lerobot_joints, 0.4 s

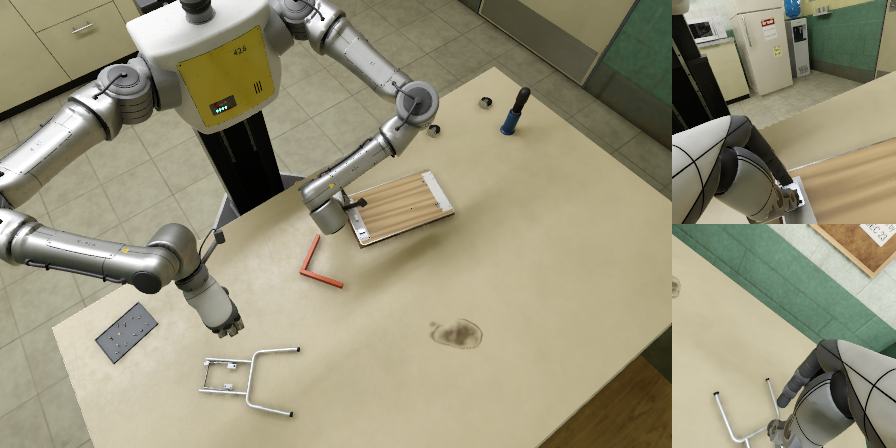R joints 80 81 -81 111 -114 55 -122, 605 -298 998, 0 0 -100, 100 0 0, 7, tips 16 34 134, 17 67 135, 7 47 80, -11 44 71. L joints 72 31 -94 109 106 -98 -91, 412 145 800, 5 42 -91, 98 -19 -4, 0, tips 17 -40 134, 17 -60 135, 7 -48 67, -11 -47 60. Torso joints 724. Base. Camera 961 -219 1894, -41 23 -88, 57 82 -5
{"right_j1.pos": 80.0, "right_j2.pos": 80.7, "right_j3.pos": -81.3, "right_j4.pos": 110.8, "right_j5.pos": -114.1, "right_j6.pos": 55.5, "right_j7.pos": -121.5, "right_grip.pos": 7, "right_thumb_x.pos": 15.8, "right_thumb_y.pos": 33.8, "right_thumb_z.pos": 133.8, "right_index_x.pos": 16.9, "right_index_y.pos": 66.9, "right_index_z.pos": 135.5, "right_middle_x.pos": 6.9, "right_middle_y.pos": 47.4, "right_middle_z.pos": 79.8, "right_ring_x.pos": -11.1, "right_ring_y.pos": 43.6, "right_ring_z.pos": 71.0, "left_j1.pos": 72.3, "left_j2.pos": 31.1, "left_j3.pos": -94.0, "left_j4.pos": 108.8, "left_j5.pos": 106.1, "left_j6.pos": -97.6, "left_j7.pos": -90.8, "left_grip.pos": 0, "left_thumb_x.pos": 16.8, "left_thumb_y.pos": -40.2, "left_thumb_z.pos": 134.1, "left_index_x.pos": 17.4, "left_index_y.pos": -59.7, "left_index_z.pos": 135.5, "left_middle_x.pos": 7.3, "left_middle_y.pos": -48.2, "left_middle_z.pos": 67.4, "left_ring_x.pos": -10.8, "left_ring_y.pos": -46.8, "left_ring_z.pos": 60.3, "t1.pos": 723.7, "forward.pos": 0.0, "left.pos": 0.0, "turn_left.pos": 0.0}

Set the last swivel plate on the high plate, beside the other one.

{"right_j1.pos": 80.0, "right_j2.pos": 80.7, "right_j3.pos": -81.3, "right_j4.pos": 110.8, "right_j5.pos": -114.1, "right_j6.pos": 55.5, "right_j7.pos": -121.5, "right_grip.pos": 7, "right_thumb_x.pos": 15.9, "right_thumb_y.pos": 34.5, "right_thumb_z.pos": 133.8, "right_index_x.pos": 16.9, "right_index_y.pos": 66.8, "right_index_z.pos": 135.4, "right_middle_x.pos": 6.9, "right_middle_y.pos": 47.5, "right_middle_z.pos": 79.0, "right_ring_x.pos": -11.1, "right_ring_y.pos": 43.7, "right_ring_z.pos": 70.4, "left_j1.pos": 72.2, "left_j2.pos": 31.2, "left_j3.pos": -94.2, "left_j4.pos": 109.4, "left_j5.pos": 105.1, "left_j6.pos": -97.4, "left_j7.pos": -91.3, "left_grip.pos": 0, "left_thumb_x.pos": 15.9, "left_thumb_y.pos": -47.2, "left_thumb_z.pos": 131.9, "left_index_x.pos": 18.5, "left_index_y.pos": -52.5, "left_index_z.pos": 132.9, "left_middle_x.pos": 7.2, "left_middle_y.pos": -48.3, "left_middle_z.pos": 67.4, "left_ring_x.pos": -10.8, "left_ring_y.pos": -46.9, "left_ring_z.pos": 60.3, "t1.pos": 723.7, "forward.pos": -0.1, "left.pos": -0.1, "turn_left.pos": 0.0}
